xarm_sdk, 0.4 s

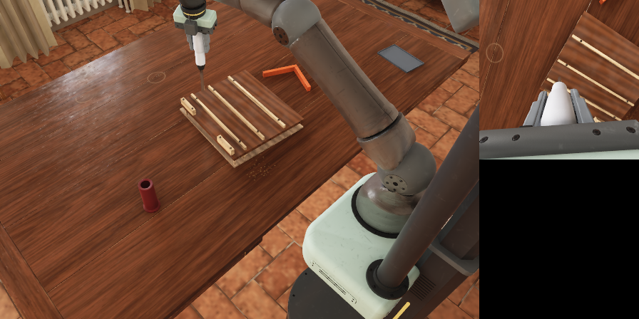R 720 19 242, 6 -10 -99, -87 -50 0, 34. Base. Camera -118 625 963, 47 -43 -77, -68 -74 0
arm.set_servo_cartesian([720.4, 18.7, 241.9, -179.9, -6.4, -60.3])
arm.set_gripper_position(265)
base.move(0.0, 0.0, 0.0)

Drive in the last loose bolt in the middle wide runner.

arm.set_servo_cartesian([722.9, 43.6, 243.2, -179.9, -6.4, -60.3])
arm.set_gripper_position(188)
